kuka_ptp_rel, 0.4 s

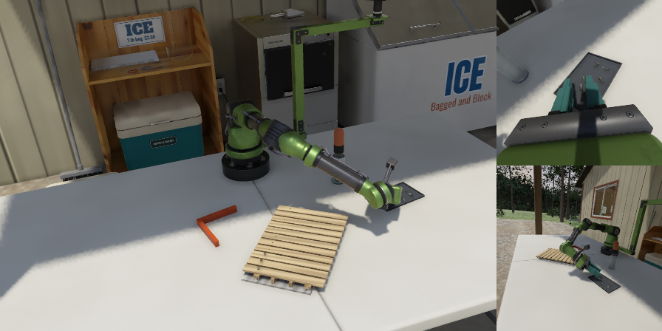R joints -1 78 50 58 -24 99 36, 373 341 801, -68 55 -49, 63 78 0, 26. Camera 1477 -346 1622, -85 20 -49, 27 96 -8

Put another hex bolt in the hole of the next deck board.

PTP_REL {A1 -0.08, A2 0.35, A3 -0.14, A4 0.49, A5 0.37, A6 -1.00, A7 0.16}
GRIP(11.1)
